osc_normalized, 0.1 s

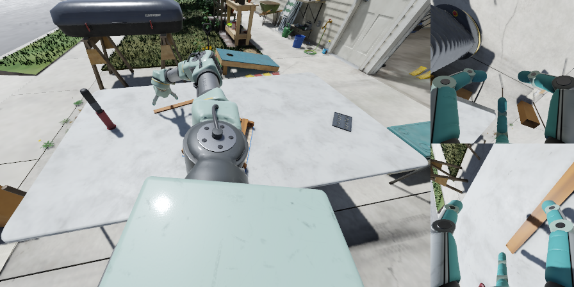R 418 -845 856, 36 -60 -71, -37 61 -70, 142, tips 0 -82 147, 71 41 147, -71 41 147. L 441 328 1031, 0 0 -100, 26 97 0, 60, tips 0 38 139, 33 -19 140, -32 -19 139. Base. Head -85 50. Camera 30 -78 1349, 5 -63 -77, -100 -9 0

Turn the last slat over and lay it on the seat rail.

[0.014, -0.029, -0.023, 0.000, 0.000, 0.000, -1.00, 0.000, 0.000, 0.000, 0.000, 0.000, 0.000, 0.000, 0.000, 0.000, 0.003, -0.001, -0.001, 0.000, 0.000, 0.000, 0.15, 0.000, 0.000, 0.000, 0.000, 0.000, 0.000, 0.000, 0.000, 0.000, 0.000, 0.000, 0.000, 0.000, 0.000]
